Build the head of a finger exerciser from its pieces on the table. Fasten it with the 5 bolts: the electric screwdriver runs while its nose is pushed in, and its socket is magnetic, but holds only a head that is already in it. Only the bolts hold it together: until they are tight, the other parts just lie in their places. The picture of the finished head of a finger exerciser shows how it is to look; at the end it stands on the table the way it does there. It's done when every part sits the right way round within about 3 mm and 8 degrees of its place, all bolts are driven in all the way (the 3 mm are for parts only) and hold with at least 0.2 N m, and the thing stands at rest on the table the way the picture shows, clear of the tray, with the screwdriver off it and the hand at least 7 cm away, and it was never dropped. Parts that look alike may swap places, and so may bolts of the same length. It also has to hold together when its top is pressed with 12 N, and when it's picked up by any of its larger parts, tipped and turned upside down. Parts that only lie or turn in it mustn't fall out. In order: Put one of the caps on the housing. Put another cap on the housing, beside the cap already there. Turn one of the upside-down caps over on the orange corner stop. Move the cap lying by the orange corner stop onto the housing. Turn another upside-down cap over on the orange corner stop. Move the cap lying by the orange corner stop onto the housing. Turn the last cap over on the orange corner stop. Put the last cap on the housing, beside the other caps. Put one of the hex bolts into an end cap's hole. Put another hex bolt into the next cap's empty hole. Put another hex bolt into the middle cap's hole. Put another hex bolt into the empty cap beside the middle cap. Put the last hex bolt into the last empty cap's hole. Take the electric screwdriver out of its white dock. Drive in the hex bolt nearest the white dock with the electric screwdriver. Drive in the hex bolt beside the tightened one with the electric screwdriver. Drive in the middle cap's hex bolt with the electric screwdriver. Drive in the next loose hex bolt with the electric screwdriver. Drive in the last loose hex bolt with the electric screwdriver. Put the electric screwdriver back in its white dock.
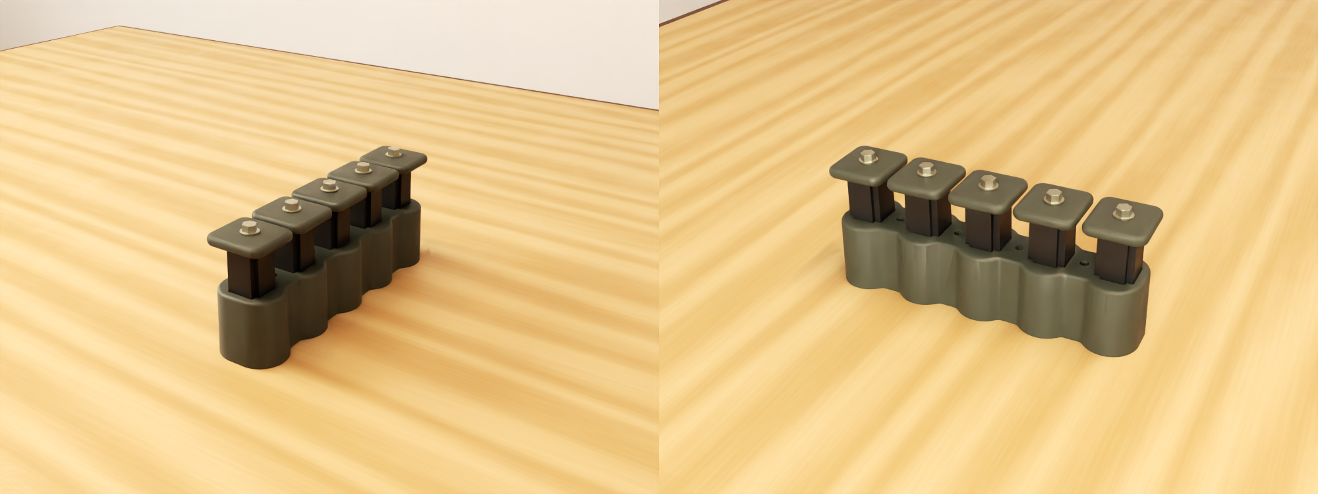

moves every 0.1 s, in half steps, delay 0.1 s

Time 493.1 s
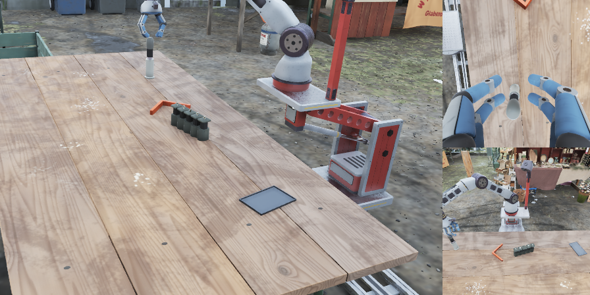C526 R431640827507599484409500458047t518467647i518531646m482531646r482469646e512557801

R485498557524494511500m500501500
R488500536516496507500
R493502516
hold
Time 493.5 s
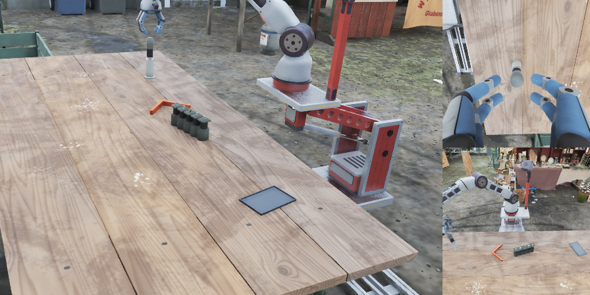C526 R428639837501600498410500456050t518467647i518533647m482533647r482467647e513557802

hold
R500500500
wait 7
R500504500
R501508498
R499518497
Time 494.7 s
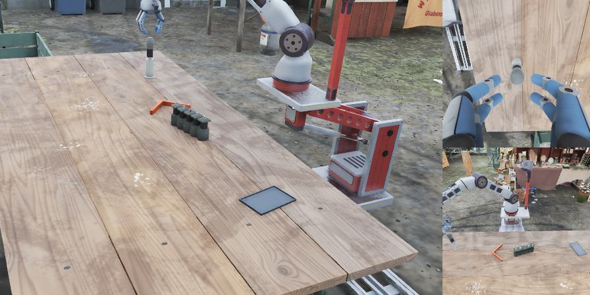C526 R428639838500600499410500456050t518467647i518533647m482533647r482467647e513557802

R500528496502500501500
R500538496
R500542496
R499544497501500498500
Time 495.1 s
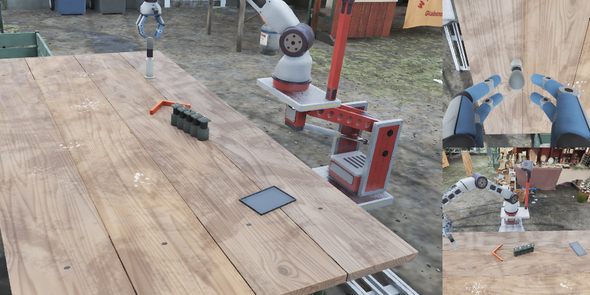C526 R428645837500600500410500456050t518467647i518533647m482533647r482467647e512558802

R499542497
R501536498
R501530498
R500524500
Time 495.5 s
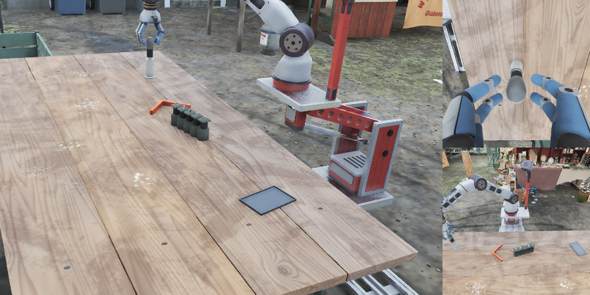C526 R428653837501600500410501456050t518467647i518533647m482533647r482467647e510560802

R500518500
R500510500t500504500i500496500m500496500r500504500
Rt500505500i500495500m500495500r500505500
Rt500505500i500495500m500495500r500506500
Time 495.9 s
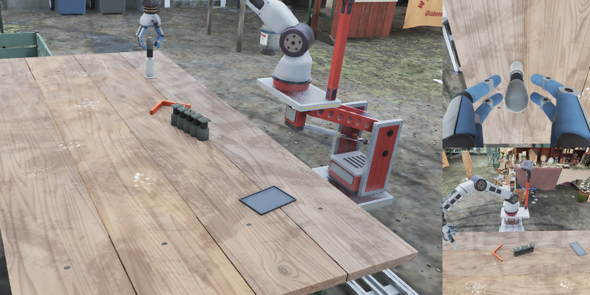C526 R428657837501600500410501456049t518468647i518532647m482533647r482468647e509561802

Rt500505500i500495500m500495500r500506500
Rt500505500i500495500m500495500r500506500
Rt500505500i500495500m500495500r500506500
Rt500505500i500495500m500495500r500506500
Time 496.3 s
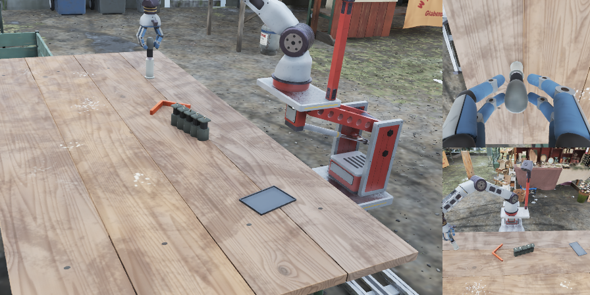C526 R428657837501600500410501456036t518475647i518526647m482526647r482475647e509562802

Rt500505500i500495500m500495500r500506500
Rt500505500i500495500m500495500r500506500
Rt500505500i500495500m500495500r500506500
Rt500505500i500495500m500495500r500506500
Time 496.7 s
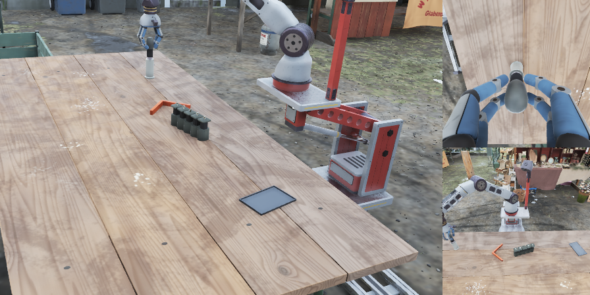C526 R428657837501600500410501456024t518481647i518520647m482521647r482482647e509562802

Rt500505500i500495500m500495500r500506500
Rt500505500i500495500m500495500r500501500
Rt500503500i500499500m500499500
R500500500t500512494i500482492m500481492r500520491
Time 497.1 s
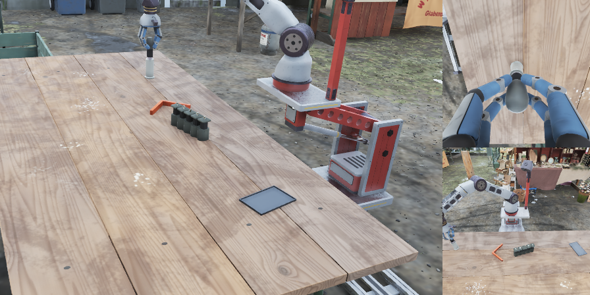C526 R428657837501600501410501456014t518486647i518516647m482517647r482484648e509562802

Rt500524486i500466480m500465480r500537478
Rt500532479i500456468m500455468r500546466
hold
R500496500t499528482i500459471m500458470r500544468
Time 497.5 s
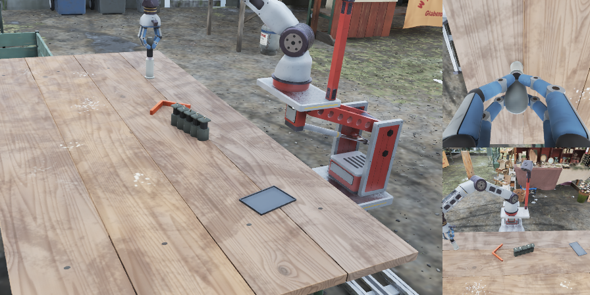C526 R428657837501600501410501456004t520491644i518511645m482513645r482488646e509562802

R500492500
R500484500t498526483
R500472500
R500458500
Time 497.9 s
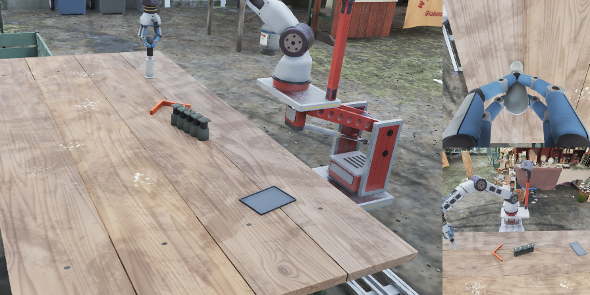C526 R428655837501600501410501456003t520492644i518511645m482513645r482488646e509561802

R500442500
R500430500
R500422500
R500424500
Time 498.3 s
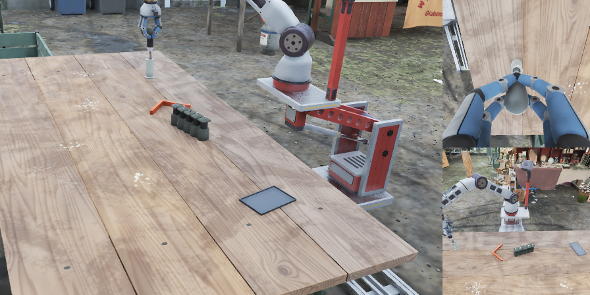C526 R428644837501600501410501455003t520492644i518511645m482513645r482488646e512558801

R500430500
R500444500
R500462500
R500478500
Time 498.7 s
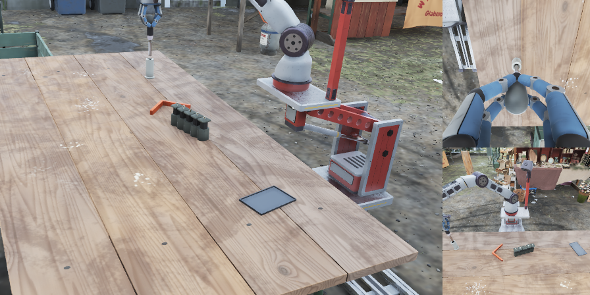C526 R428631837501600500410501455003t520492644i518511645m482513645r482488646e514555801

hold
hold
hold
hold
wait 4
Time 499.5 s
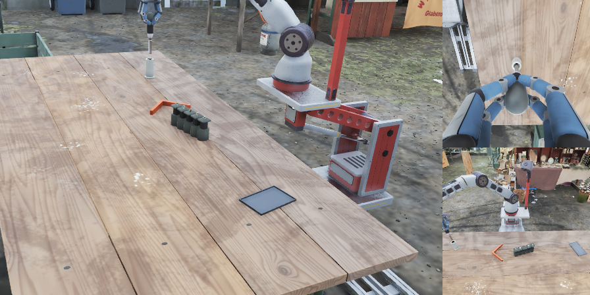C526 R428629837501600500410501455003t520492644i518511645m482513645r482488646e514555800

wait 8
R502496496
R503494488500498500500
R508492473500494500500
R513490451500490500500
R522488431500488500500
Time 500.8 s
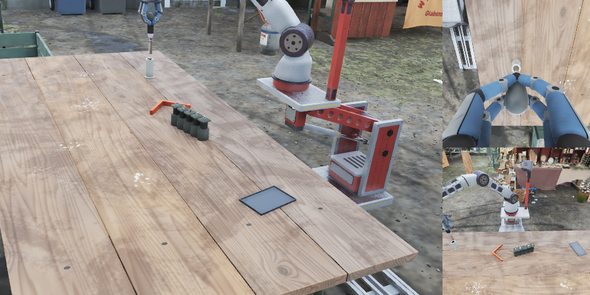C526 R429628833501600500412501453003t520492644i518511645m482513645r482488646e515553799

R527484416500484500500
R530484404500482500500
R532488396500482500500
R531492393500482500500
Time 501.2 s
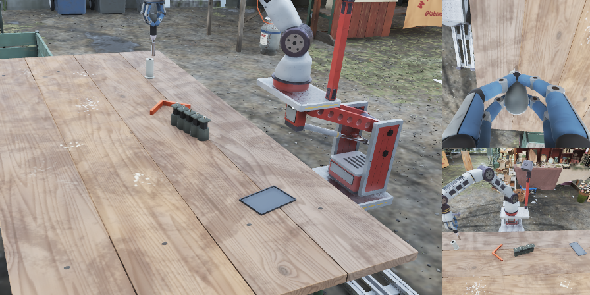C526 R434626815500600501417501444003t520492644i518511645m482513645r482488646e522544790

R528496394499482502500
R525496395499480502500
R531494398500480500500
R533494397500482500500
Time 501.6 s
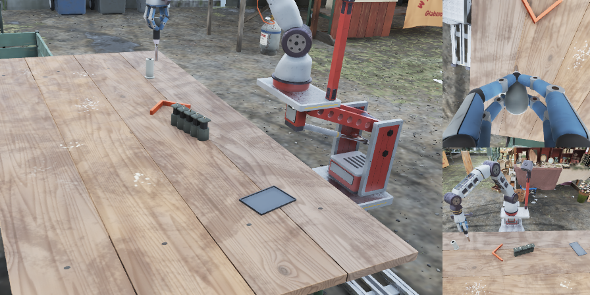C526 R440625794499600501426500433002t520493644i518511645m482513645r482488646e529536780

R534496395498482499500
R531498393498482499500
R530498395500480500500
R530496395500480500500
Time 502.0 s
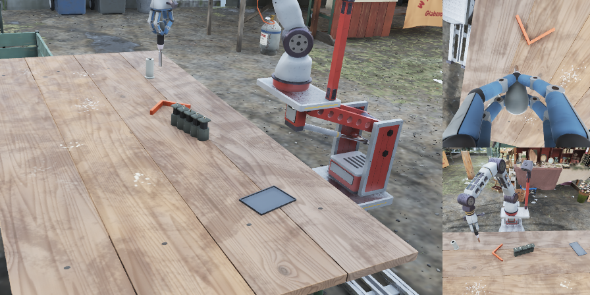C526 R447625772499600501435500424002t520493644i518511645m482512645r482488646e536531771

R529498397500480500500
R527500396498482499500
R526500398498482499500
R525500400498482499500
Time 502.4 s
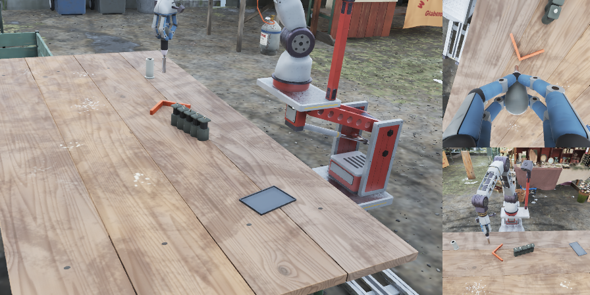C526 R453625751499600501446500416002t520493644i518511645m482512645r482488646e541528763

R529500401500480500500m500459471
R530504399499480502500
R531504398499482502500
R533506398498482499500
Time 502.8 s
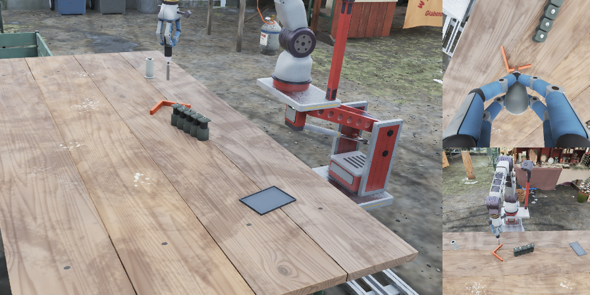C526 R459626731498600501458500409002t520493644i518511645m482512645r482488646e544527756

R533510397498482499500
R532514400498482499500
R527512411500482500500
R519510428500486500500
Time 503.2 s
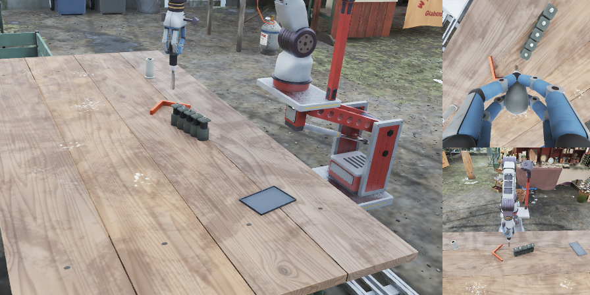C526 R466628710498600501470500405002t520493644i518511645m482512645r482488646e545528748

R512508448497490501500
R506506468497494501500
hold
R502498496
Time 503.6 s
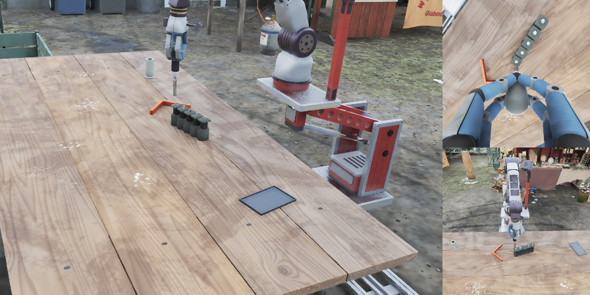C526 R468630700498600500476500403002t520493644i518511645m482512645r482488646e545529743

hold
hold
hold
R500498500
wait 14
R503502499
R504506500
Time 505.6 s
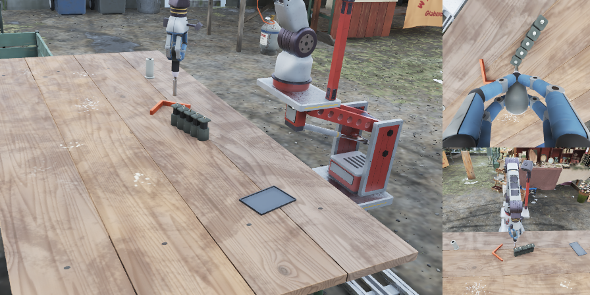C526 R469630700498600500476499403002t520493644i518511645m482512645r482488646e545529743

R507510499
R512514499
R512518497
R512518499
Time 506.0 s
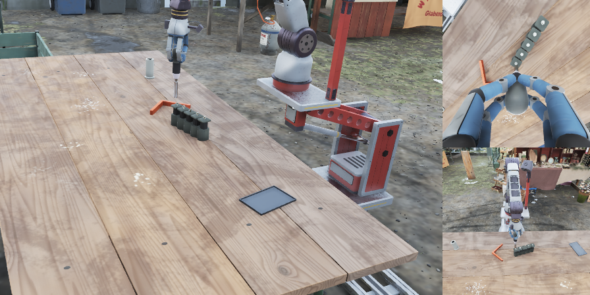C526 R471633700498600500476499403002t520493644i518510645m482512645r482488646e546529743

R506516501
R504512502
R500508500
R500506500
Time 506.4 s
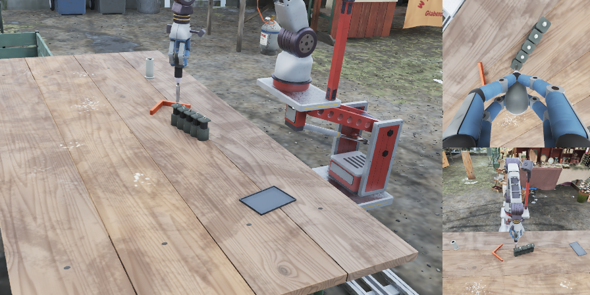C526 R472636700498600500476499403002t520493644i518510645m482512645r482488646e545529743

R498504499
R500504500
R500506500
R500506500
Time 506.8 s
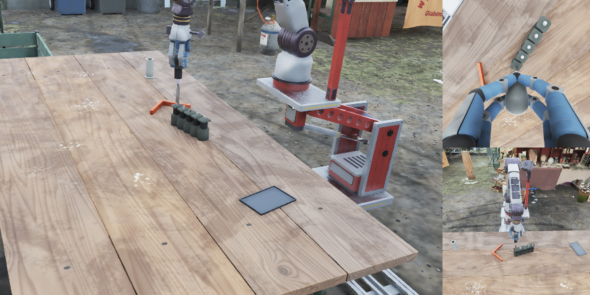C526 R472636700498600500476499403002t520493643i518510644m482512645r482488646e545530742

R500508500
hold
hold
R500506500
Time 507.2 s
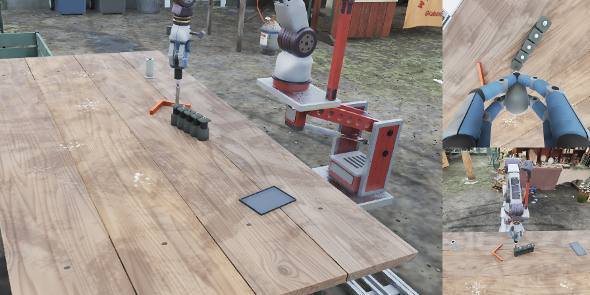C526 R472637700498600500476499403002t520493643i518510644m482512645r482488646e545530742

hold
Ri500461472
hold
R500504500
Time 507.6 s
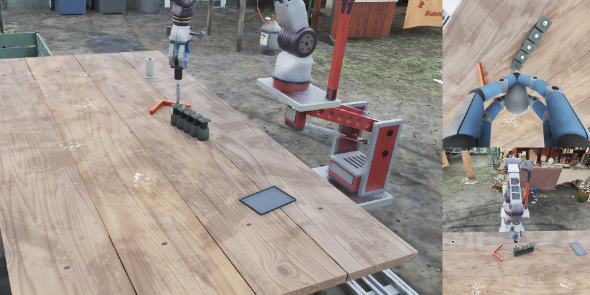C526 R472637700498600500476499403002t520493643i518510644m482512645r482488646e545530742

hold
R500504500
R500512500
R502520501
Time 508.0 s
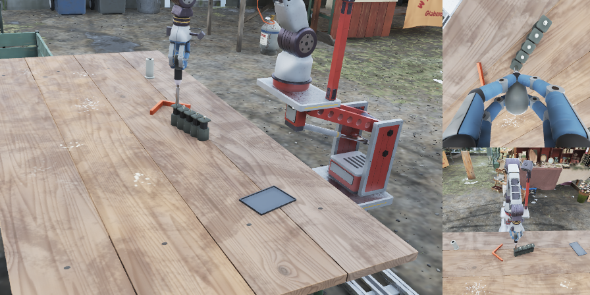C526 R471638700498600500476499403001t520493643i518510644m482512645r482488646e544530742

R502524501501500498500
R502528501r500543469
R502534501
R502536501
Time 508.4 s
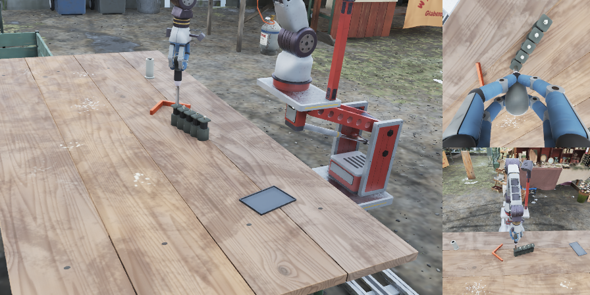C526 R471639700497600500476499403001t520494643i518510644m482512645r482489645e544530742

R504538502
R503540503
R503540503
hold
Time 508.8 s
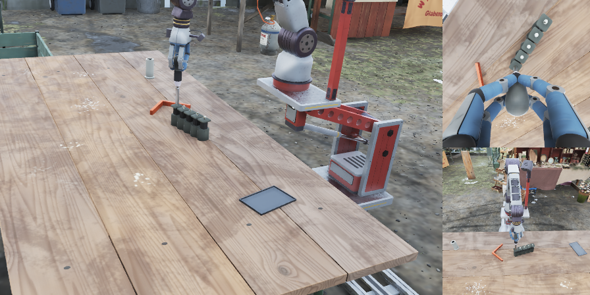C526 R471639700497600499476499403000t520494643i518510643m482512645r482489645e544530742

Rt498524485i500461474
hold
hold
R504536502
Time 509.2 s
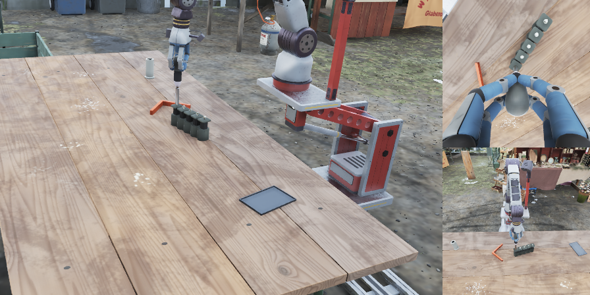C526 R471639700497600499476499403000t520494643i518510643m482512645r482489645e544531742

hold
R504536502
hold
R503538503
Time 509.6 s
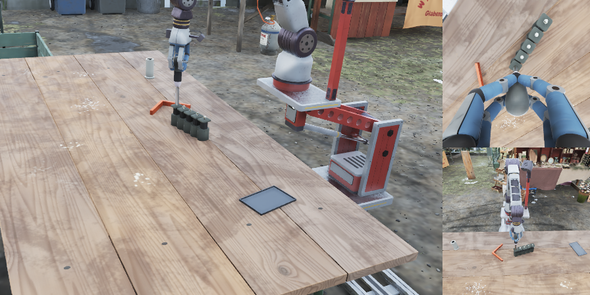C526 R471640700497600499476499403000t520494643i518510644m482512645r482489645e544531742

hold
hold
hold
hold
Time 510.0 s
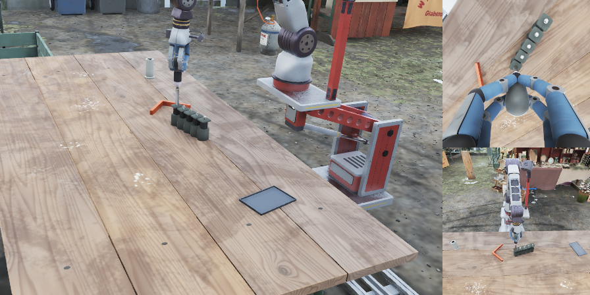C526 R471640700497600499476499403000t520494643i518510643m482512645r482489645e544531742

R504536502
hold
R504538502
hold
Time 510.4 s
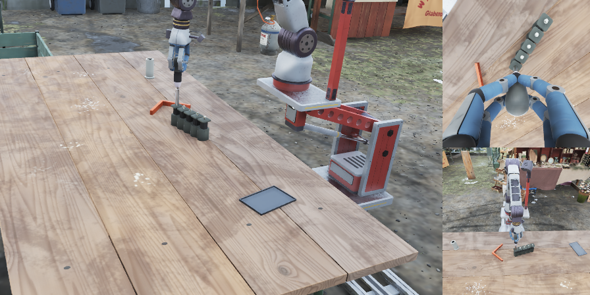C526 R471640700497600499476499403000t520494643i518510643m482512645r482489645e543531742

hold
hold
hold
hold
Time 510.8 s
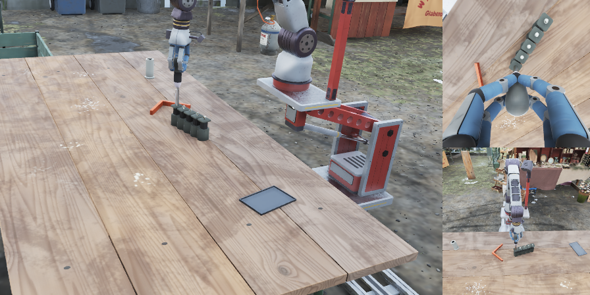C526 R471640700497600499476499403000t520494643i518510643m482512645r482489645e543531741

hold
R503538503
hold
hold
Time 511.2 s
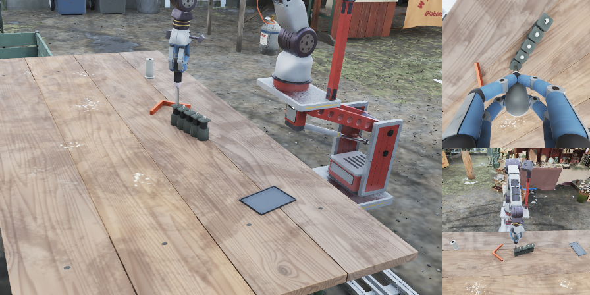C526 R471640700497600499477499403000t520494643i518510643m482512644r482489645e543531741

R504536502
hold
R504538502
hold
hold
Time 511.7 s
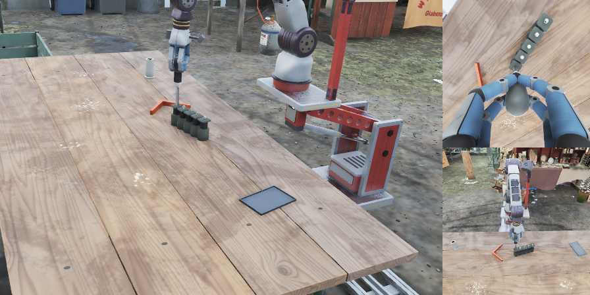C526 R471640700497600499476499403000t520494643i518510643m482512644r482489645e543531741

hold
hold
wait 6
R501456503
R495314502
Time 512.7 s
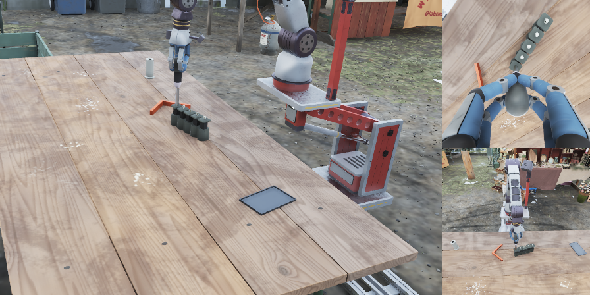C526 R471638700498600500476500403001t520493643i518510644m482512645r482488645e544530742

R498304499i500461473
R509468495
R514610484
R520592476
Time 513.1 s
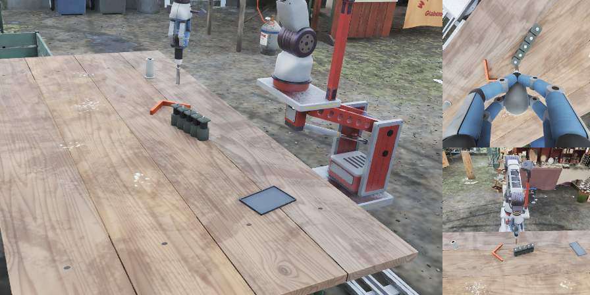C526 R472626699499600500476500403000t520494643i518510644m482512645r482488645e548528744

R519526473500500500500
R517504477
R513502486
R506502492
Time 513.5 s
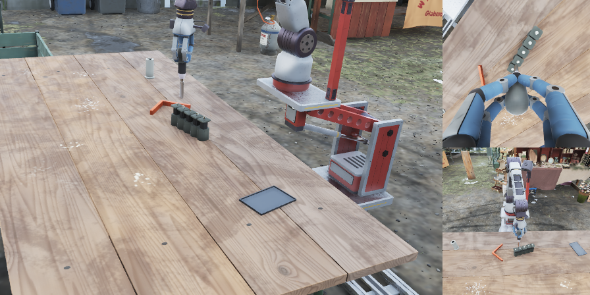C526 R476630694499600500476500403000t520494643i518510644m482512645r482488645e548528741

hold
hold
hold
R500498500
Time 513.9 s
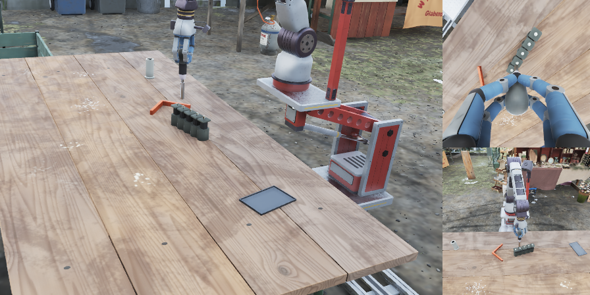C526 R476630694499600500476500403000t520494643i518510644m482512645r482488645e548528741

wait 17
R502502501
R503504499
R504510495
R505516494
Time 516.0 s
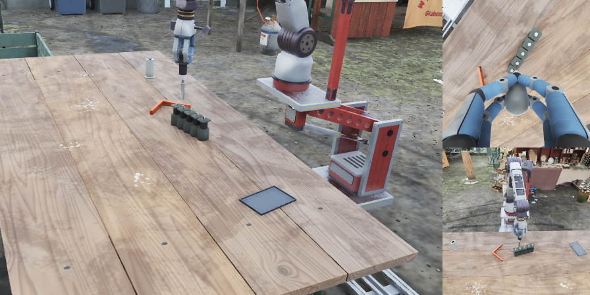C526 R476631694499600500476500403000t520494643i518510644m482512645r482488645e548528741

R504520495
R503518497
R503514497
R503510499
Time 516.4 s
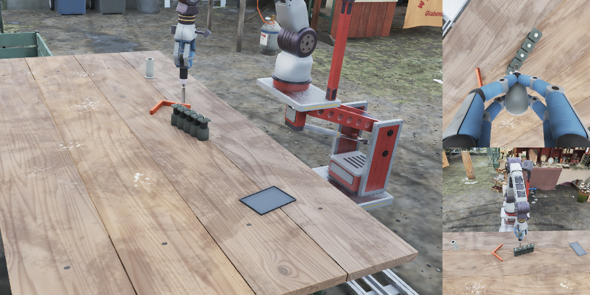C526 R477635693499600500476500403000t520494643i518510644m482512645r482489645e547529740

R503508499
R502506501
R502504501
hold
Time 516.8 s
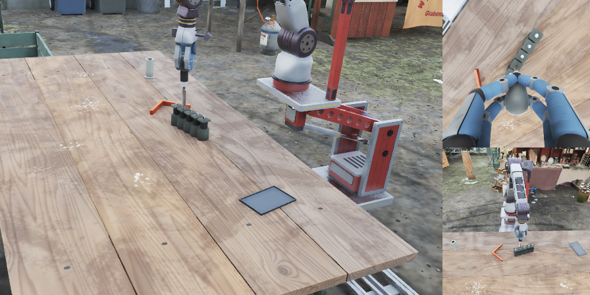C526 R477636692499600500476500403000t520494643i518510644m482512645r482489645e547530740

R500504500
R500506500
hold
R502506501
hold
